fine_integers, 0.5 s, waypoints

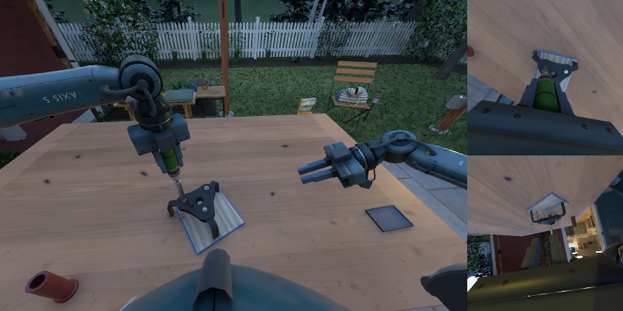R 402 -226 192, 10 86 -50, -99 11 -2, 21. L 426 125 236, 0 0 -100, 48 -88 0, 31. Base. Head -5 41. Camera 113 -7 530, 75 -6 -66, -8 -100 0
40246,-22588,19181,-14865,16391,8400,2139,42644,12522,23646,30429,7792,69,3145,0,0,0,-832,7167

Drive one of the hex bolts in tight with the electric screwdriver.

40238,-22589,19184,-14922,16409,8339,2139,42135,12212,23029,30456,7841,12,0,0,50,1,-830,7164
